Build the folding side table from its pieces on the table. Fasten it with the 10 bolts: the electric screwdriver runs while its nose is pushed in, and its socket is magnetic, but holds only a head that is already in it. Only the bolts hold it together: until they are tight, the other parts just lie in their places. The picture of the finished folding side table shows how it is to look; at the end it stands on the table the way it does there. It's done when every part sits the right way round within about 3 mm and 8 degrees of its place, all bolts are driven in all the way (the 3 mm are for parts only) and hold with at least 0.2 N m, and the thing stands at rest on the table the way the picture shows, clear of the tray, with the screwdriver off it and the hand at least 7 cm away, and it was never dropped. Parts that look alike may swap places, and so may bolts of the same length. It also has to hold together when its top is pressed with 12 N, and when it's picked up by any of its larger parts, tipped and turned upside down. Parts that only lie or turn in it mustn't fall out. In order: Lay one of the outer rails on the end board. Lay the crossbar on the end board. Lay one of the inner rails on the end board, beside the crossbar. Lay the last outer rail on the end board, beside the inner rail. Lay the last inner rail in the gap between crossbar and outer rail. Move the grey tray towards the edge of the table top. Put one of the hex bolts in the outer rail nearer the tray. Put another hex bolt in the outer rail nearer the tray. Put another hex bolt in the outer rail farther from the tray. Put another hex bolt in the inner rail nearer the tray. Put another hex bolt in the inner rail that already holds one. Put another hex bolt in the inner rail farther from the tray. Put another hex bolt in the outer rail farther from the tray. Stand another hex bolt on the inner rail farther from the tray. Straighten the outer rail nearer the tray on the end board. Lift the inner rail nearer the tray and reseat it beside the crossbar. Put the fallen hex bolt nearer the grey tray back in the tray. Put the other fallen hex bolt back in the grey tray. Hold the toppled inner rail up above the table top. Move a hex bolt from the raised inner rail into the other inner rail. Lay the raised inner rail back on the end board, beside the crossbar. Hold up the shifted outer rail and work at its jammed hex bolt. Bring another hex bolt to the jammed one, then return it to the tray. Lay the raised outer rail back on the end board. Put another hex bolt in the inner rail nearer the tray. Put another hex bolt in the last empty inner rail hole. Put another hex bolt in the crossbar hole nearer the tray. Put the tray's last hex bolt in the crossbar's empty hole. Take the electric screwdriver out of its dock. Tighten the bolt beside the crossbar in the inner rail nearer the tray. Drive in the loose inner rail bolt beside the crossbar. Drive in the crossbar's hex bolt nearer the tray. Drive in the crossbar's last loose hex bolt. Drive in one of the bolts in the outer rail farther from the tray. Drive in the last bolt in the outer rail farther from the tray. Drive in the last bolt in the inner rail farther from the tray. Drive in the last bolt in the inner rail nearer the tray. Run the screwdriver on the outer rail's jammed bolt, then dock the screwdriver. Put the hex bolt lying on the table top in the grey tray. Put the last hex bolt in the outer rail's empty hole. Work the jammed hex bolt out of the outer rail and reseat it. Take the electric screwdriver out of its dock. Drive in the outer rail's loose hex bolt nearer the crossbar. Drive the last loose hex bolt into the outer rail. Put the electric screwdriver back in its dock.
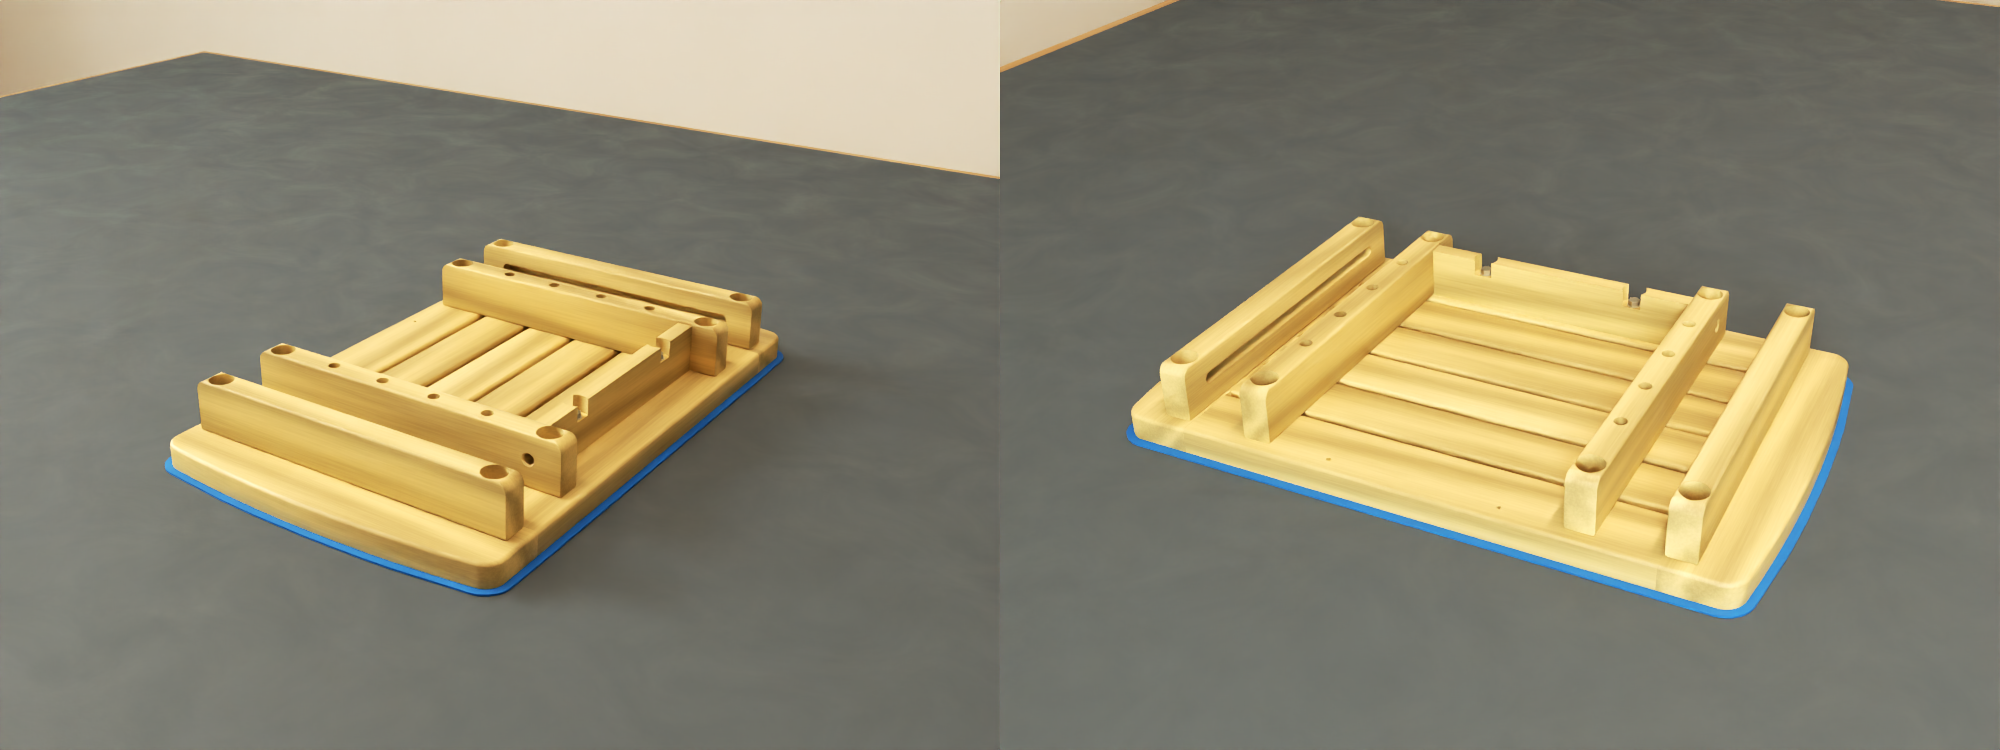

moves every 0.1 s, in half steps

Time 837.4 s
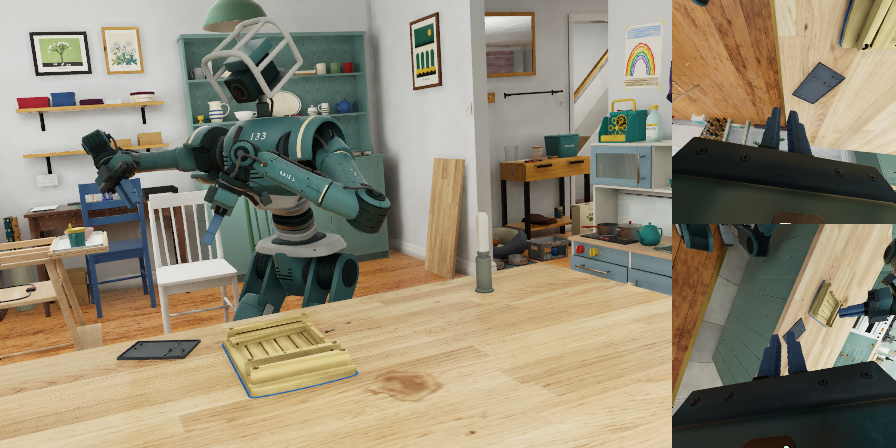C509 R365540641551577461573437473010e326516734 L423558584451587493509497400011e515547581

L484534488453534489500
L484534488454534488500
L485534486455532486500
L485534486455532483500
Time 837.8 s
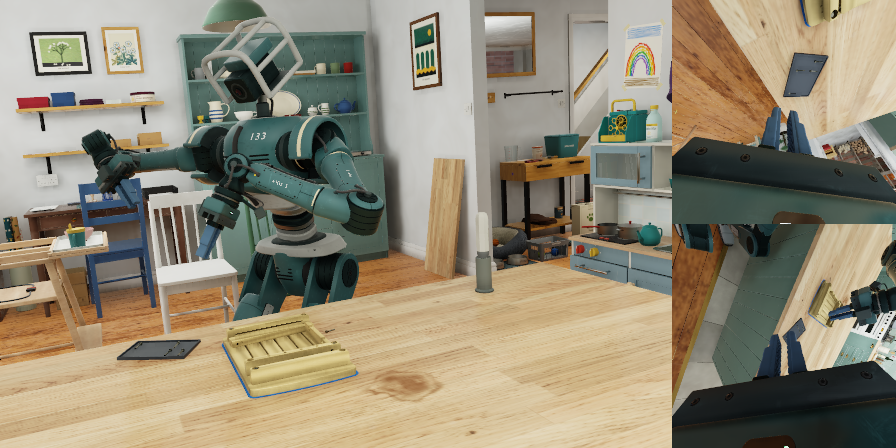C509 R365540641551577461573437473010e326516734 L419566582455586475482464408011e512547580

L485534486457532480500
L488534486457530477500
L488534486458530476500
L488532486459530474500
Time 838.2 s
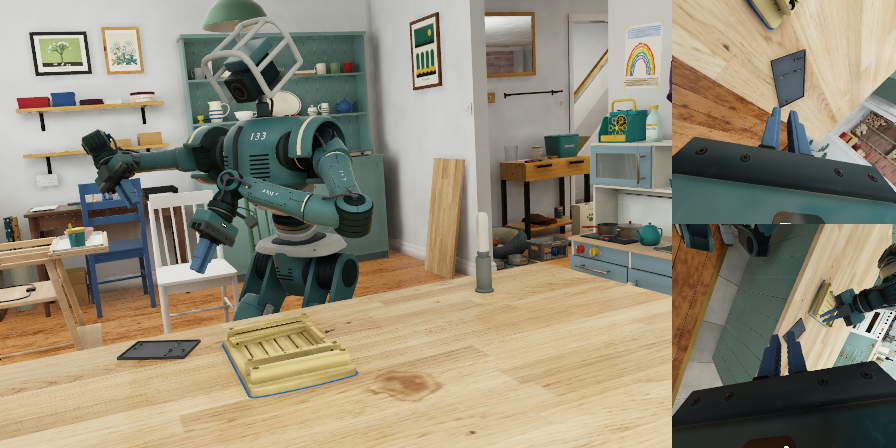C509 R365540641551577461573437473010e326516734 L417573579461582458455443431011e506548579

L487532488459530471500
L487532488460528470500
L487532490461528468500
L488532489463526467500
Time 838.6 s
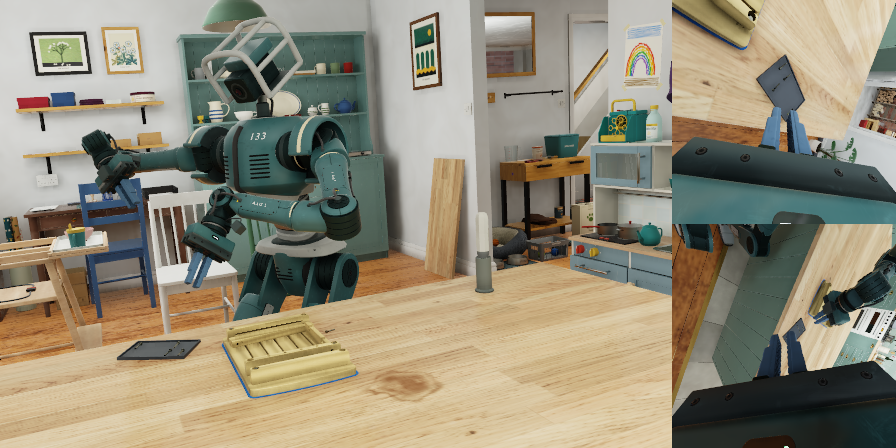C509 R365540641551577461573437473010e326516734 L414580576469575442430440461011e499549578

L489534492463526462500
L489534492465524461500
L489532492466522462500
L490532490466522459500
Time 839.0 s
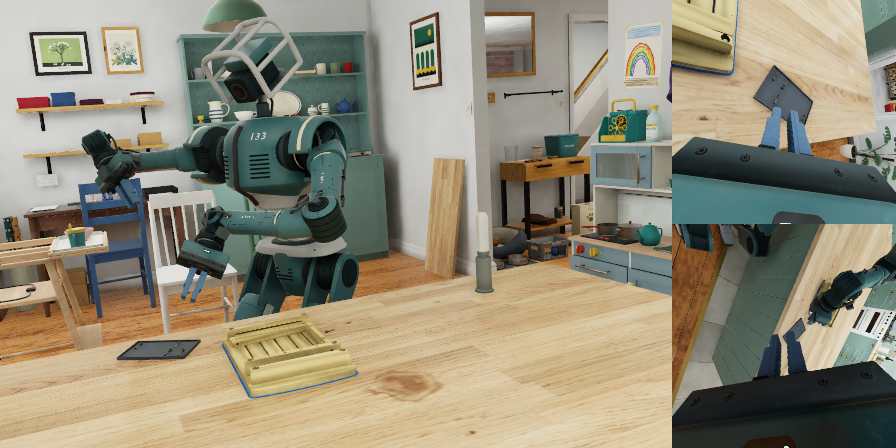C509 R365540641551577461573437473010e326516734 L411588574477565428410457490011e490549578

L492532491468520456500
L490532493471518458500
L490530493475514461500
L492530494480510467500
